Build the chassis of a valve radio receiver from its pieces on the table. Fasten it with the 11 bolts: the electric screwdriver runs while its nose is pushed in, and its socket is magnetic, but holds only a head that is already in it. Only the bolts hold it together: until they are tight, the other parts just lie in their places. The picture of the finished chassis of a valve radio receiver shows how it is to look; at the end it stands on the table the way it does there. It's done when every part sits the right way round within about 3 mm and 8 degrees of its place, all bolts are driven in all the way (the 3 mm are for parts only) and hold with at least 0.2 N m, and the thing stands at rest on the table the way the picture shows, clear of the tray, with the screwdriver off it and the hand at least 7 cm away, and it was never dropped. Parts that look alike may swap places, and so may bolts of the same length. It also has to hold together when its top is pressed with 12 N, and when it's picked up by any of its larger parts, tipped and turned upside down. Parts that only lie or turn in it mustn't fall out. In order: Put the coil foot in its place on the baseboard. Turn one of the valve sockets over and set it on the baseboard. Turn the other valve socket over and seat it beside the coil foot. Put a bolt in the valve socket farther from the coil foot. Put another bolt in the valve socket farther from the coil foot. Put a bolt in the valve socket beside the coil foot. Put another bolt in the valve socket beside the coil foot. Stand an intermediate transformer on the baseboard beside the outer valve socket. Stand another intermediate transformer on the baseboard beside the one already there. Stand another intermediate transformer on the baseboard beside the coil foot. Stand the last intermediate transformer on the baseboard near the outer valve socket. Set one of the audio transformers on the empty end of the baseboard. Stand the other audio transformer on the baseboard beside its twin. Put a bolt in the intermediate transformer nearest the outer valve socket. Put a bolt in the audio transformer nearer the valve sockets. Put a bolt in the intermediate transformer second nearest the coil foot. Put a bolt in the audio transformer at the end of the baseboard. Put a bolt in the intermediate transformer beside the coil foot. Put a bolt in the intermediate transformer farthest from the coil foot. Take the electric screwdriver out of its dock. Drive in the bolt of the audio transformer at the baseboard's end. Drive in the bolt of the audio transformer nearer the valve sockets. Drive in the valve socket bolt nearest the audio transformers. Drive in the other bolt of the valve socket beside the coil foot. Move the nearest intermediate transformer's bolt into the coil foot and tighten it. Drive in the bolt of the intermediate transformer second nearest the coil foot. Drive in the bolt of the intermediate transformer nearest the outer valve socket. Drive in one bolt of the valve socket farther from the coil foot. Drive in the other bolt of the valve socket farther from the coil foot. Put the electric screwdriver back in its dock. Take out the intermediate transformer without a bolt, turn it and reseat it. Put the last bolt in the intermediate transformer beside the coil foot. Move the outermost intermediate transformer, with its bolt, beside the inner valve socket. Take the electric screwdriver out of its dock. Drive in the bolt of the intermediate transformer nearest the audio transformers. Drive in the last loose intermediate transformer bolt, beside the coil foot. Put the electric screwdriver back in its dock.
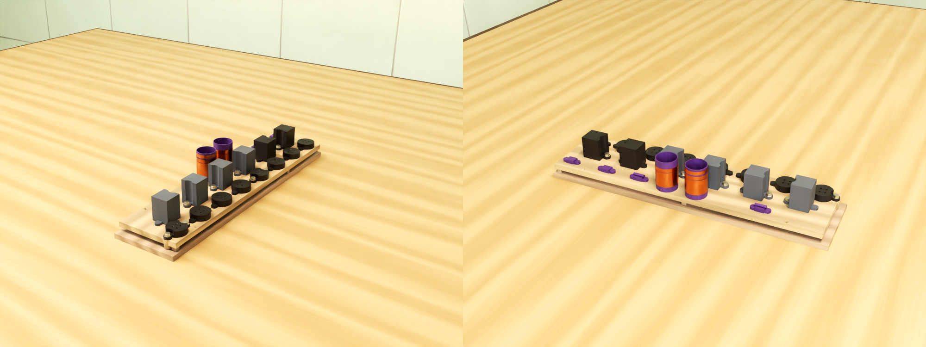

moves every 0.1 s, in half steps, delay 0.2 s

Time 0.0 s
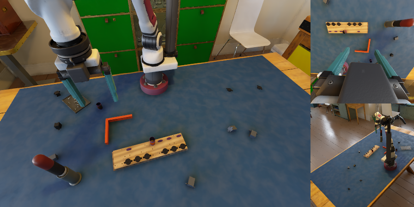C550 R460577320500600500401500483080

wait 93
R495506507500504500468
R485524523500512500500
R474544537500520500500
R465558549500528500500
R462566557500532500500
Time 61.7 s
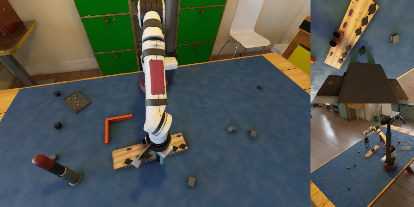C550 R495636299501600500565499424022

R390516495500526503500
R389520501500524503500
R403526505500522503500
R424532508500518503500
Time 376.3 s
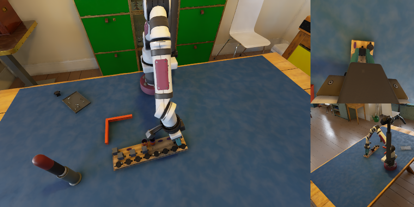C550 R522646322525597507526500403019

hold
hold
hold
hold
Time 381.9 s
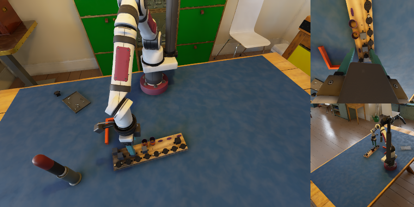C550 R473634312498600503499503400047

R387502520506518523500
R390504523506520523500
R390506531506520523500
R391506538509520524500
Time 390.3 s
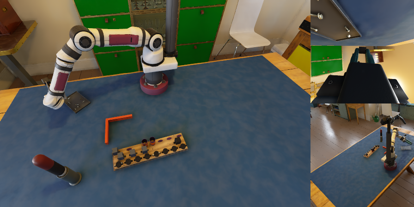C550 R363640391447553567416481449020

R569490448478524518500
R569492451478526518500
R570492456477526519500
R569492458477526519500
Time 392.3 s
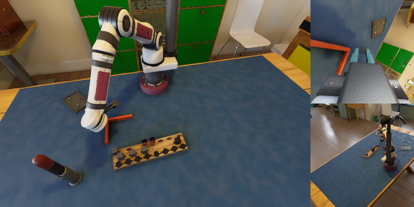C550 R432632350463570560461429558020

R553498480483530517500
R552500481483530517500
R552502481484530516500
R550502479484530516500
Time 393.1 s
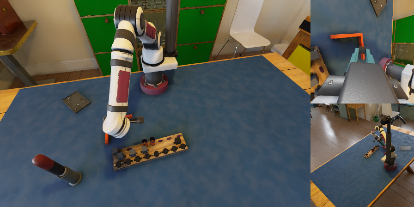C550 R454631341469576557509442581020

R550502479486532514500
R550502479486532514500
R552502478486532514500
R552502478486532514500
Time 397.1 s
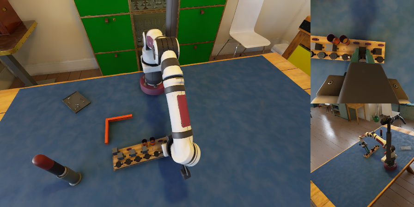C550 R509645319487587548597500526020

R500504500
R500504500
hold
hold
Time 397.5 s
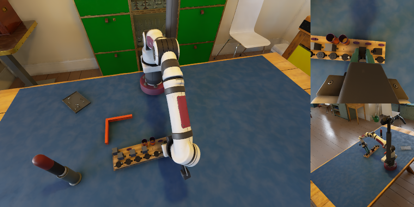C550 R509646319487587548597501525020

hold
hold
hold
hold
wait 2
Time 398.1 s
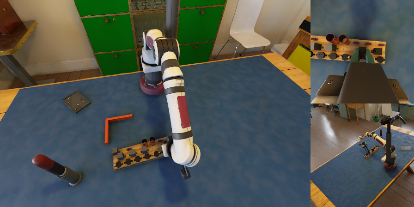C550 R509646319487587548597501525020

hold
hold
hold
hold
hold
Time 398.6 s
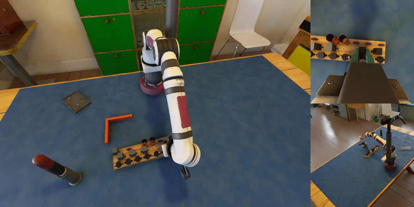C550 R509646319487587548597501525020

hold
hold
hold
hold
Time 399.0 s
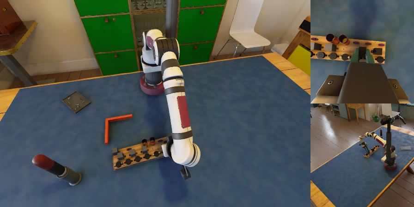C550 R509646319487587548597501525020

hold
hold
hold
hold
hold
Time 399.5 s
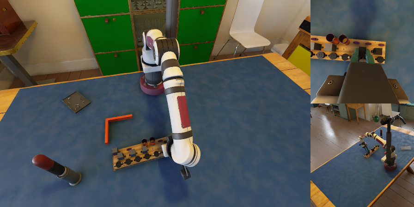C550 R509646319487587548597501525020

hold
hold
hold
hold
hold
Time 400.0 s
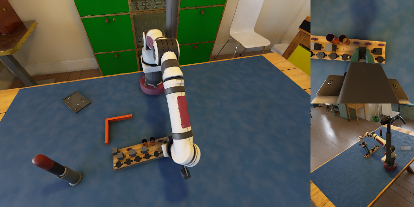C550 R509646319487587548597501525020

hold
hold
hold
hold
hold
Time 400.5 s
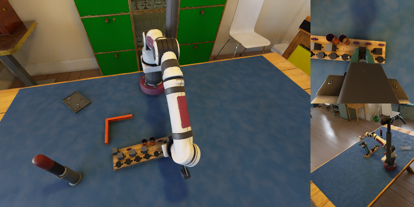C550 R509646319487587548597501525020

hold
hold
hold
hold
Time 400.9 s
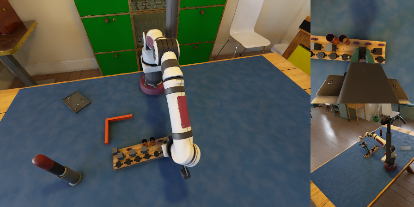C550 R509646319487587548597501525020

hold
hold
hold
hold
hold
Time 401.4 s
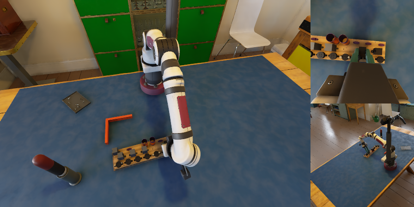C550 R509646319487587548597501525020

hold
hold
hold
hold
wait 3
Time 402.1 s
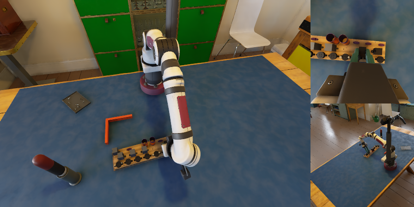C550 R509646319487587548597501525020

hold
hold
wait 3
R498504501499500498515
R498504501499500498510
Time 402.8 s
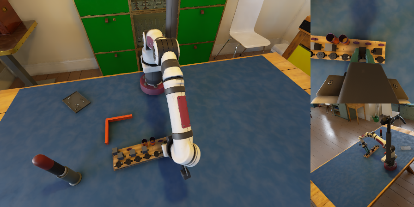C550 R509646318487587548597501525020

R498504501500500500500
hold
R502490499
R502470499
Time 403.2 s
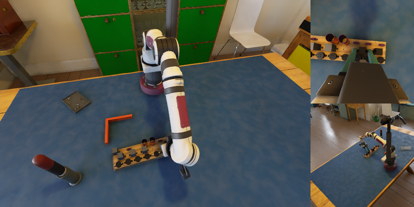C550 R509647319487587548597500525034

R500452500
R494448499500498500500
R473454496500492497500
R439468488498480494500
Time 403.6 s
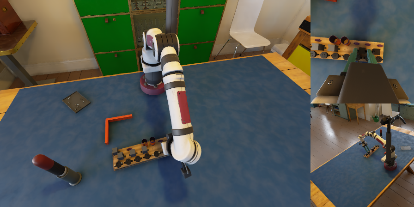C550 R509641319487587547597500526030

R413482486498470491480
R400492486497466490500
R396498490497464490500
R394502497495464491500
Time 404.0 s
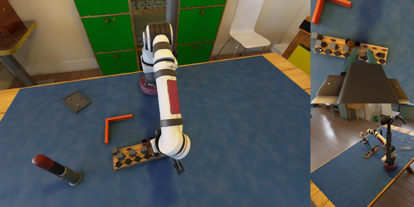C550 R495633316485589543591496541030

R394502504495464491500
R395502508495462491500
R396502513495462491500
R396504518495464491500
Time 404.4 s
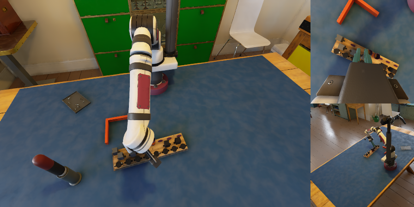C550 R475633316482591537579491561010

R395504524495464491500
R398506527494464489500
R400506533494464489500
R402506539495464491500
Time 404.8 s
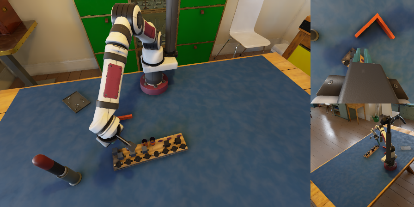C550 R453634320481594528559488580010

R403506543495464491500
R404508550495464491500
R406508556495464491500
R410508561495464491500
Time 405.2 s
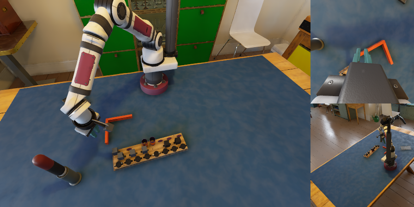C550 R432636328483597519535488593010

R416508564495464491500
R421510570496464493500
R425512575496464493500
R427514578495466491500
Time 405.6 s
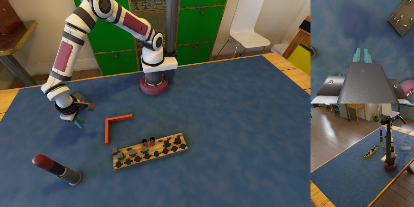C550 R413637340487599511508490599010

R431516580497466490500
R435518585498466491500
R442522587496466493500
R449526589495466491500
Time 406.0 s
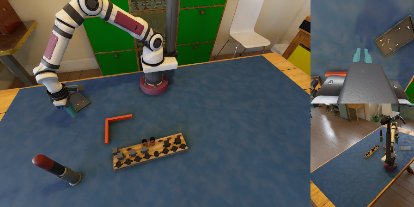C550 R398640357493600504481494598010

R461530579496472493500
R475532557499480496500
R487526531502488499500
R495514512
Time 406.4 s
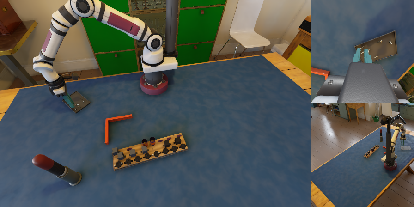C550 R387645375499600500459500591010

hold
hold
R500500500
hold
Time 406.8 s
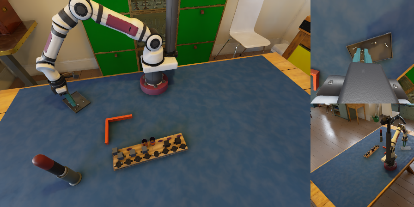C550 R386649379500600500454500589010

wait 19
R498502501
R497508500
R497510500
R500510500
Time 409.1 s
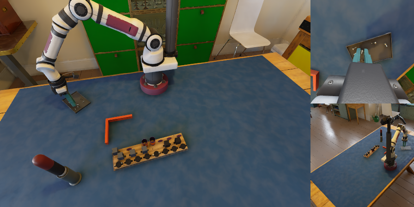C550 R385649379500600500454500589010

R500510500
R500510500
R500508500
hold
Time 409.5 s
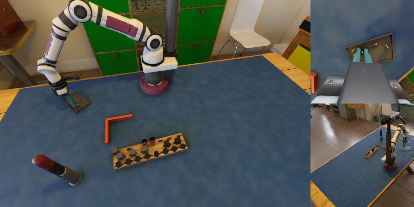C550 R385652379500600500454500589010

hold
R500500500500500500489
hold
hold
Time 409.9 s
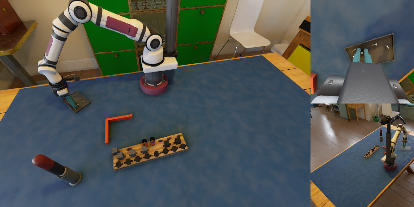C550 R385652379500600500454500589007

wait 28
R502490499
R506470495
R516458479500504500500
R535464448500508500500
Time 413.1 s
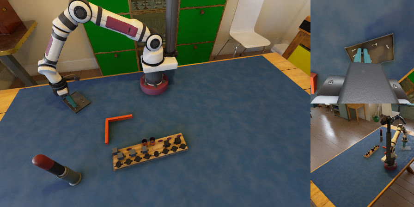C550 R386651379500600500454500589006

R554478427500512497500
R567486421499514498500
R574492423499516498500
R580496427499516498500
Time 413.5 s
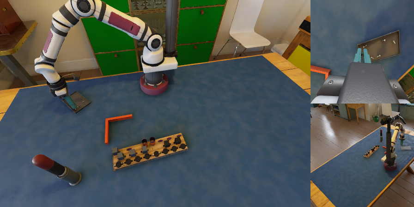C550 R392644369499600501459499591006

R583498431499516498500
R588500437497516497500
R589500442497516497500
R592498445499516498500
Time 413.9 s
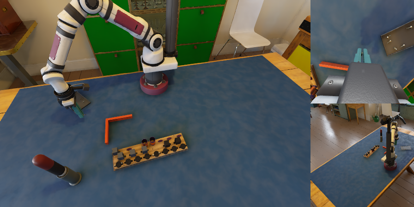C550 R411643352499600501471499596006

R596498450499516498500
R599502457497516497500
R602504463499516496500
R602508470500518497500
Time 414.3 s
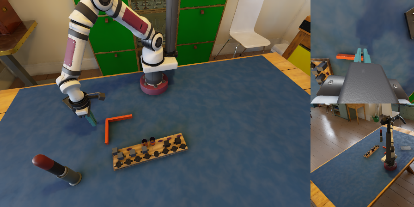C550 R428643342498600501481499598006

R603512474499518498500
R606516480497518497500
R608518486499518496500
R606518493500518497500
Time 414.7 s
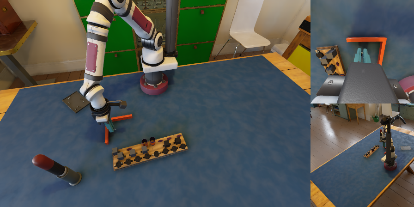C550 R450644335498600501494499600006

R594520498500516497500
R567524502499512496500
R539526504
R517524502499502498500
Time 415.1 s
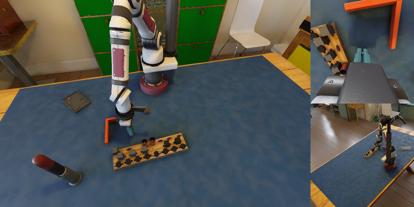C550 R474649333499600501508499600006

R506516501
R500508500
hold
hold
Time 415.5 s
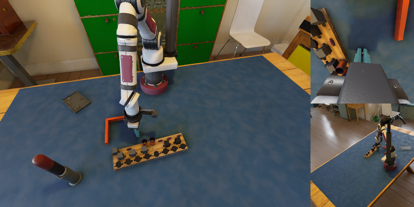C550 R477653334500600500510500600006

R500502500
hold
hold
hold
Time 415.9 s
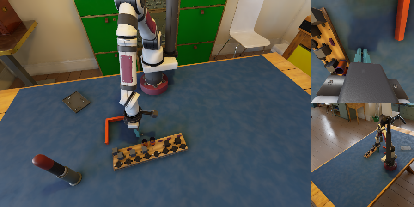C550 R477653334500600500510500600006

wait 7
R500502500500500500514
R500502500500500500506
hold
hold
hold
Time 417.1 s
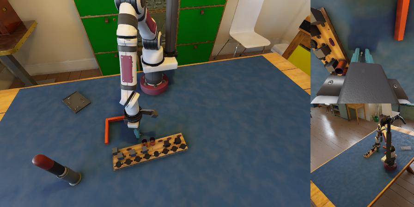C550 R477653334500600500510500600019

hold
R500498500
R500482500499500496500
R500466500500500490500
R498468501499500480500
R498478501500500472500
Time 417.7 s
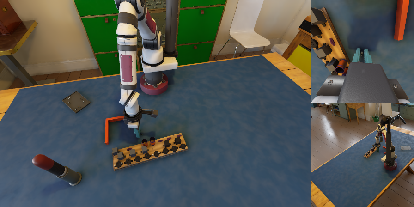C550 R477652334501600500510500600012

R497486500498500466500
R499490498496500464500
R497492500496498464500
R498494501498498466500
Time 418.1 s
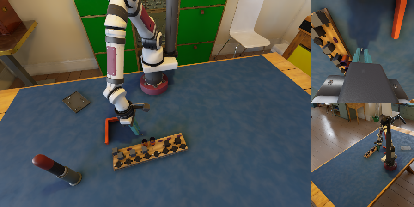C550 R477646334520598499510499600012

R497496500498500466500
R497498500498500466500
R497498500496500464500
R497498500496500464500
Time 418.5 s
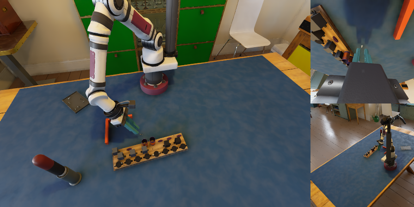C550 R477645334545589497509499600012

R496500501498500466500
R496502501498500466500
R496504498495500465500
R496506498495500465500
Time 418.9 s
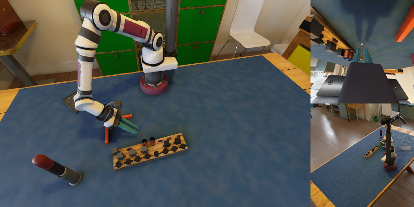C550 R476644334569572495509499600012

R494510499498500466500
R496512501497500468500
R497516503498500476500
R498516501497502484500
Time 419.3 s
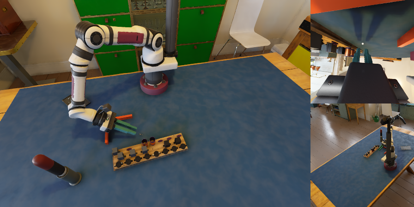C550 R475646334584554494508499600012

R498512501499502493500
hold
hold
hold
